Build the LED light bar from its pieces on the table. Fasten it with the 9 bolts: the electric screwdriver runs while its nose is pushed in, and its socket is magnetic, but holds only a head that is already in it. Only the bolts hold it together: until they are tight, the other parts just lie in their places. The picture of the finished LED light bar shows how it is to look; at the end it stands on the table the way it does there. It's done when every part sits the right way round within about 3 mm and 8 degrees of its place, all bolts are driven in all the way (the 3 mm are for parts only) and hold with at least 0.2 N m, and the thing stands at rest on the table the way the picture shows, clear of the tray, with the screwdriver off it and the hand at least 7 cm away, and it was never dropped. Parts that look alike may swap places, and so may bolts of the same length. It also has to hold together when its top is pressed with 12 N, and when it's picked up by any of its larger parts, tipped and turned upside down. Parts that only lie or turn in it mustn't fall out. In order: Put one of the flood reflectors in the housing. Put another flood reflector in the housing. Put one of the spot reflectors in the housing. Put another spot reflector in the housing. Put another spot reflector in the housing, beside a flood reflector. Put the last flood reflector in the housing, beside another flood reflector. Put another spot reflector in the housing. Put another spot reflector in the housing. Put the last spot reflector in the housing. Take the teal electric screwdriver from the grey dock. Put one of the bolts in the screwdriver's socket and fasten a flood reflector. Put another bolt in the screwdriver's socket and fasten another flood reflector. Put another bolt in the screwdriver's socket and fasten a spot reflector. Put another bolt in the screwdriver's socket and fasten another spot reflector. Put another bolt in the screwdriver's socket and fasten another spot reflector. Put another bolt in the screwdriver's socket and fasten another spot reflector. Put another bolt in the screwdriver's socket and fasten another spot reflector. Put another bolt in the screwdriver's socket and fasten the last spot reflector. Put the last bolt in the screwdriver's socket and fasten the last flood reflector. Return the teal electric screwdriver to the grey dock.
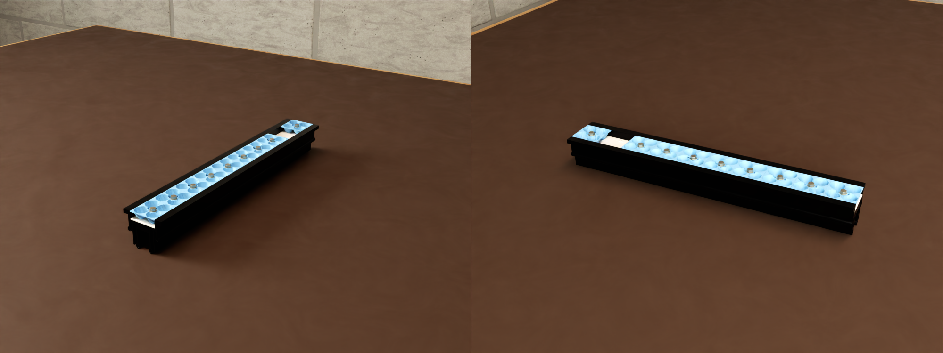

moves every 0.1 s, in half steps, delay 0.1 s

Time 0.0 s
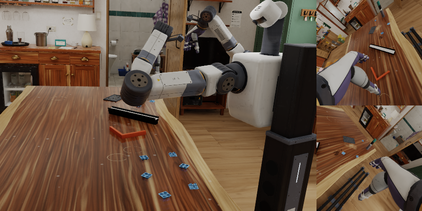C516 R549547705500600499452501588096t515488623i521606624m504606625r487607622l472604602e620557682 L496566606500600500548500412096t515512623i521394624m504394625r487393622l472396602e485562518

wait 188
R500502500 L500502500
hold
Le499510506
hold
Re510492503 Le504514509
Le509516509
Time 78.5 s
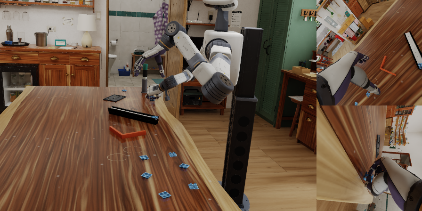C516 R499638773497564577400501495000t519538606i519557608m506544566r490542559l479541553e565598809 L495567611500600500600500491096t515512623i521394624m504394625r487393622l472396602e561567556

hold
hold
hold
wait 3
R500504500
R500506500
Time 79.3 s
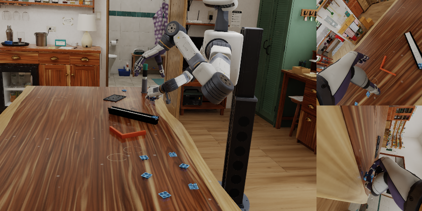C516 R499638773496560580400501494000t519538606i519557608m506544566r490542559l479541553e565599808 L495566611500600500600500491096t515512623i521394624m504394625r487393622l472396602e561567556

R500508500
R500506500i500498499
R500500500
hold
hold
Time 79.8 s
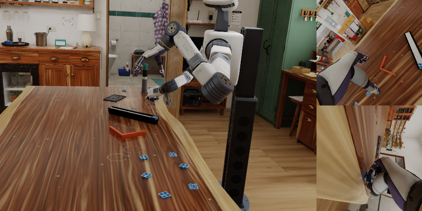C516 R499639773496560580400501494000t519538606i519557608m506544566r490542559l479541553e565599808 L495567611500600500600500491096t515512623i521394624m504394625r487393622l472396602e561567556

hold
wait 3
R499502498
R499502496
R500504493
R500506490
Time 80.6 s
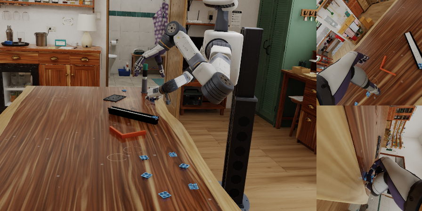C516 R499640773496560580400501494000t519538606i519557608m506544566r490542559l479541553e565599808 L495566611500600500600500491096t515512623i521394624m504394625r487393622l472396602e561567556

R501506492
R503506493
R502506496t500501499i500499499
R502504496t500499500i500501500
R501500494t499494501i499506501m500499503r500499503l500499502
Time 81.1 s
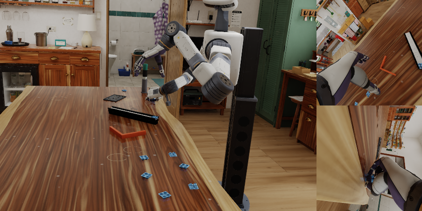C516 R499641771496560580400501494000t519539605i519555607m506544566r490542559l479541553e565601806 L495567611500600500600500491096t515512623i521394624m504394625r487393622l472396602e561567556

R501498492m500499505r500498503l500499504
R500496486t499495501m500500506r500498504
R499496478m500500505r500498503l500500503
R500492473t500496501i500503500m500500502r500500502l500500502
R502486469t500498500i500501500m500500502r500501503l500499503
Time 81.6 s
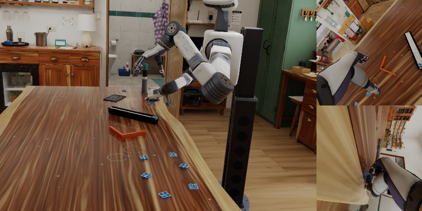C516 R499640768496561579400501494005t518533606i518562608m506544572r490540563l479540557e564602804 L495566611500600500600500491096t515512623i521394624m504394625r487393622l472396602e561567556

R502474469t499488501i498512499l500499502
R503458473t498488500i498512499
R501460484m500500501
R501480494
Rt500498500
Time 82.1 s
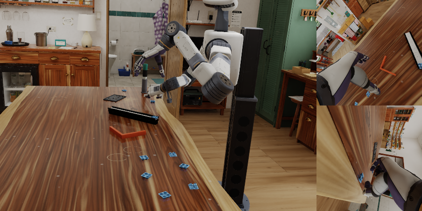C516 R500632761496560580400501494025t516519607i516575607m506543574r490541566l479539560e560605800 L495567611500600500600500491096t515512623i521394624m504394625r487393622l472396602e561567556

hold
hold
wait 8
R498500504496500501500
R493500510490500500500
R486500522479500498500
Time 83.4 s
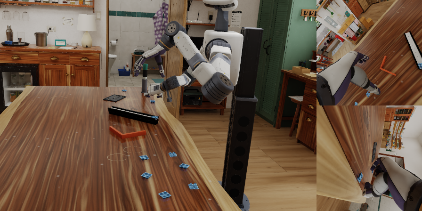C516 R500633761496562578400501494026t516518607i516575607m506543574r490541566l479539560e560605800 L495567611500600500600500491096t515512623i521394624m504394625r487393622l472396602e561567556

R480496534464500498500e524462551
R473494544452500498500
R466492552442500497500
R463494556439500497500
R465496557439500497500
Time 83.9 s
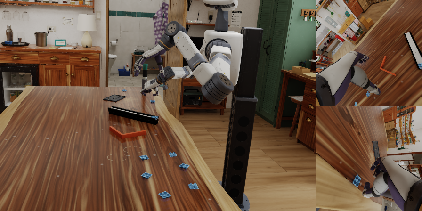C516 R493632770498587549400501494026t516518607i516575607m506543574r490541566l479539560e567594813 L495567611500600500600500491096t515512623i521394624m504394625r487393622l472396602e561567556

R466498556440500496500
R468498552443500496500
R471498543453500499500
R482498530468500500500
R490498517483500500500
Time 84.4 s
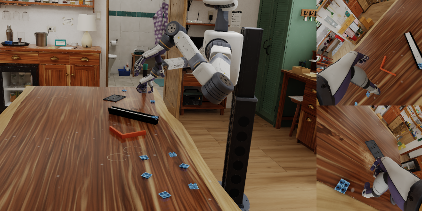C516 R485632781501600505400501493026t516518607i516575607m506543574r490541566l479539560e578576826 L495566611500600500600500491096t515512623i521394624m504394625r487393622l472396602e561567556

R496500508493500500500
hold
hold
hold
hold
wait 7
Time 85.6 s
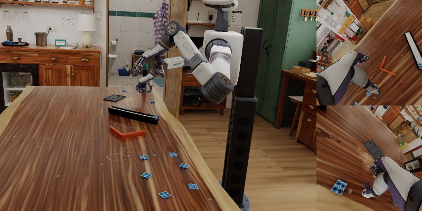C516 R484632782501600499400501494026t516518607i516575607m506543574r490541566l479539560e579573827 L495566611500600500600500491096t515512623i521394624m504394625r487393622l472396602e561567556

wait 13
R503500498
R509502491
R519506482
R537514466
R554522454
R560526450500498500500
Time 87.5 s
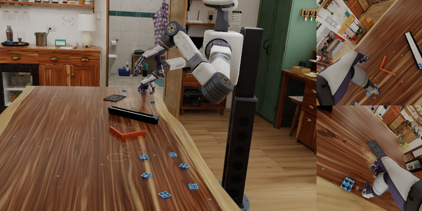C516 R490634777501600499400501494026t516518607i516575607m506543574r490541566l479539560e581574827 L495567611500600500600500491096t515512623i521394624m504394625r487393622l472396602e561567556

R555524453
R537522469
R516520484
R504516495
R500510500
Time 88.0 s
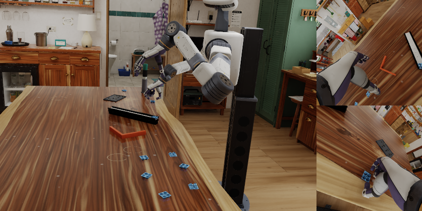C516 R499640769501600500400500493026t516518607i516575607m506543574r490541566l479539560e585577826 L495567611500600500600500491096t515512623i521394624m504394625r487393622l472396602e561567556

R500506500
hold
R500500500
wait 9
R500502500
R499506498e496498501
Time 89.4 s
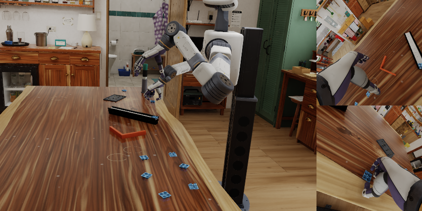C516 R499641769501600500400501493026t516518607i516575607m506543574r490541566l479539560e585577826 L495566611500600500600500491096t515512623i521394624m504394625r487393622l472396602e561567556

R499508498
R497508500
R499508498
R500508500
R500508500
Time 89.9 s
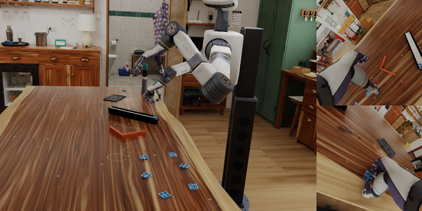C516 R499643769501600500400501493026t516518607i516575607m506543574r490541566l479539560e584578825 L495567611500600500600500491096t515512623i521394624m504394625r487393622l472396602e561567556

R500510500
R500510500
R500510500
R500500500i500501501
hold
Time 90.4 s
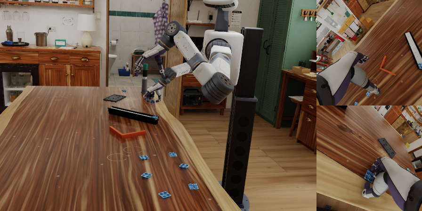C516 R499644769500600500400500493026t516518606i516575607m506543574r490541566l479539560e584579825 L495566610500600500600500491096t515512623i521394624m504394625r487393622l472396602e561567556

hold
hold
hold
hold
hold
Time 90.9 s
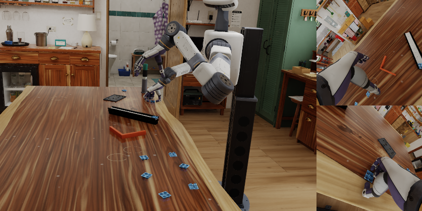C516 R499644769501600500400500493026t516518607i517575607m506543574r490541566l479539560e584579825 L495566611500600500600500491096t515512623i521394624m504394625r487393622l472396602e561567556

Rt500502500i500500501
R500498500t500503500i500497500m500500499r500500499l500500499
Rt500505499i500495499m500500497r500500497l501500497
R500498500t501506498i501494498
Rt501506498i501495498m500500497r500500497
Ri501496499m500500497r500500497l500500497
Rt500504500i500496500m500500497
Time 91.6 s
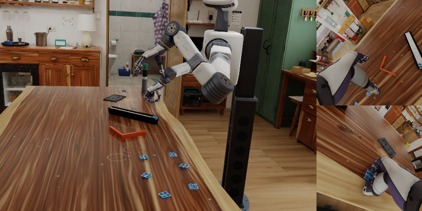C516 R499644769501600500400501493015t517526605i517568606m506543570r490541562l479539556e584578825 L495566611500600500600500491096t515512623i521394624m504394625r487393622l472396602e561567556

Ri500498500m500500497r500500497
Rt500502501i500499501m500500497r500500497l500501498
Rt500503500i500498500r499501498l500501499
Ri500497500m500501499
Rr500501500
hold
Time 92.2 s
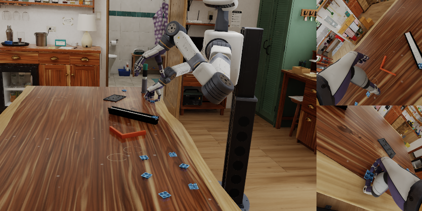C516 R499643769501600500400500493014t517527606i517567607m506544566r490541559l479540553e584578825 L495566611500600500600500491096t515512623i521394624m504394625r487393622l472396602e561567556

Rr500500501
Rt501503499
hold
Rl500500501
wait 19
R498498501
R496490498t500503500r500501499l500501499
R490472490500496500500i501496499m500500499
R483452476500492500500t500504499r500501498l500501498
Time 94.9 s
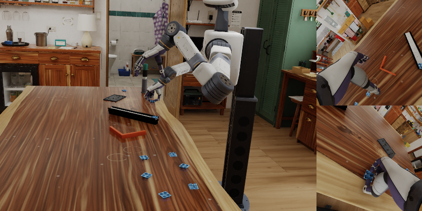C516 R498642768501600500400501492014t517527606i517567607m506544566r490542559l478541554e583578825 L495567611500600500600500491096t515512623i521394624m504394625r487393622l472396602e561567556

R474430460500488500500m500500498
R464422447500482500500
R459432439500478500500
R453452430500474500500
R447472422500470500500
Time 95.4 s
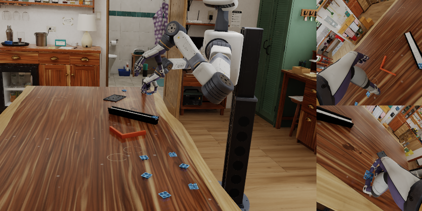C516 R491626758500600500402500480014t517527606i518567607m506544565r490542558l478541552e574581823 L495566611500600500600500491096t515512623i521394624m504394625r487393622l472396602e561567556

R441486414500468500500
R441498410500468500500
R439502408500468500500m500500501
R437500405498466501500
R439498404498466501500
